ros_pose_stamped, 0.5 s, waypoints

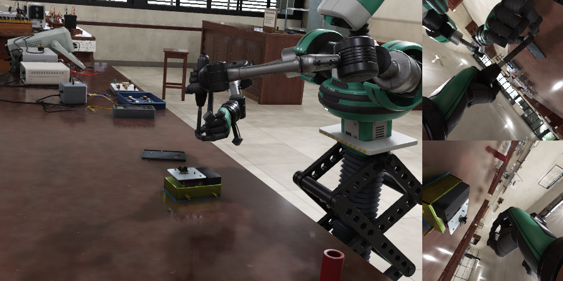R 595 48 160, 97 9 -24, -9 100 2, 0, tips 19 40 106, 19 53 108, 7 45 64, -10 42 58, -22 41 52. L 623 -6 301, 51 -85 -10, 85 49 19, 0, tips 36 -63 103, 20 -36 70, 5 -35 70, -9 -30 67, -21 -29 65. Base. Camera 1105 1400 540, -37 -89 -26, -93 36 8
right_pose: {position: {x: 0.5951, y: 0.0482, z: 0.1602}, orientation: {x: -0.029, y: 0.786, z: 0.036, w: 0.616}}
right_gripper: {position: 0.0000}
right_thumb: {thumb_x: 0.0186, thumb_y: 0.0403, thumb_z: 0.1065}
right_index: {index_x: 0.0193, index_y: 0.0528, index_z: 0.1080}
right_middle: {middle_x: 0.0066, middle_y: 0.0449, middle_z: 0.0642}
right_ring: {ring_x: -0.0098, ring_y: 0.0421, ring_z: 0.0576}
right_little: {little_x: -0.0219, little_y: 0.0409, little_z: 0.0522}
left_pose: {position: {x: 0.6226, y: -0.0057, z: 0.3015}, orientation: {x: 0.425, y: 0.607, z: -0.275, w: 0.613}}
left_gripper: {position: 0.0000}
left_thumb: {thumb_x: 0.0356, thumb_y: -0.0632, thumb_z: 0.1031}
left_index: {index_x: 0.0198, index_y: -0.0363, index_z: 0.0701}
left_middle: {middle_x: 0.0055, middle_y: -0.0349, middle_z: 0.0699}
left_ring: {ring_x: -0.0090, ring_y: -0.0302, ring_z: 0.0666}
left_little: {little_x: -0.0210, little_y: -0.0287, little_z: 0.0652}
base: {forward: 0.0000, left: 0.0000, turn_left: 0.000}

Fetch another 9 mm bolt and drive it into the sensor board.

right_pose: {position: {x: 0.5948, y: 0.0480, z: 0.1513}, orientation: {x: -0.029, y: 0.786, z: 0.037, w: 0.616}}
right_thumb: {thumb_x: 0.0184, thumb_y: 0.0443, thumb_z: 0.1042}
right_index: {index_x: 0.0199, index_y: 0.0499, index_z: 0.1061}
right_middle: {middle_x: 0.0066, middle_y: 0.0449, middle_z: 0.0645}
right_ring: {ring_x: -0.0098, ring_y: 0.0422, ring_z: 0.0574}
right_little: {little_x: -0.0214, little_y: 0.0409, little_z: 0.0527}
left_pose: {position: {x: 0.6224, y: -0.0055, z: 0.3023}, orientation: {x: 0.426, y: 0.608, z: -0.274, w: 0.612}}
left_thumb: {thumb_x: 0.0344, thumb_y: -0.0654, thumb_z: 0.1021}
left_index: {index_x: 0.0215, index_y: -0.0433, index_z: 0.0561}
left_middle: {middle_x: 0.0059, middle_y: -0.0449, middle_z: 0.0559}
left_ring: {ring_x: -0.0102, ring_y: -0.0401, ring_z: 0.0516}
left_little: {little_x: -0.0228, little_y: -0.0407, little_z: 0.0482}
